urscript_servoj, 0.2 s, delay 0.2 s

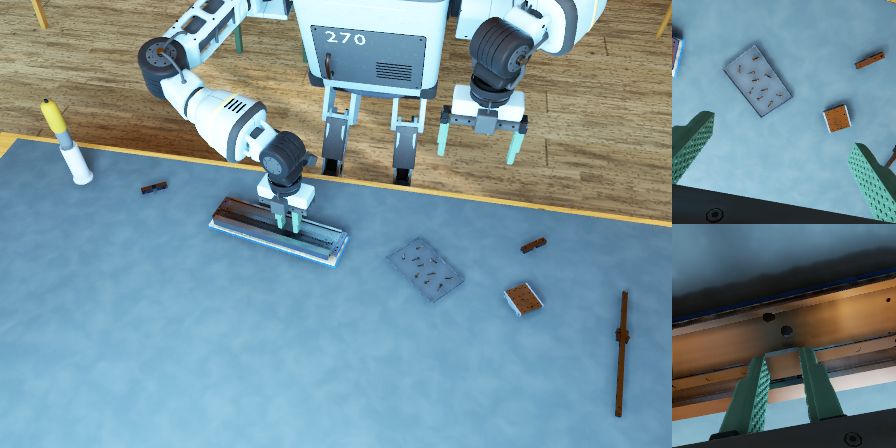R joints 103 27 -99 96 -103 77 -98, 486 -107 45, 1 -1 -100, 18 98 -1, 26. L joints -14 141 43 104 126 -74 44, 482 254 321, 0 0 -100, 0 100 0, 110. Torso joints 423. Base. Camera 1267 165 1013, -63 -13 -76, -20 98 -1
servoj([1.8052, 0.4744, -1.7347, 1.6796, -1.7906, 1.3434, -1.7136]) # right
rq_move(195) # right
servoj([-0.2448, 2.4672, 0.7529, 1.8078, 2.1912, -1.2995, 0.7644]) # left
rq_move(0) # left
set_torso([0.423])
set_base([0.000, 0.000, 0.0000])

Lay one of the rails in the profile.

servoj([1.7961, 0.4705, -1.7389, 1.6704, -1.8015, 1.3327, -1.7190]) # right
rq_move(255) # right
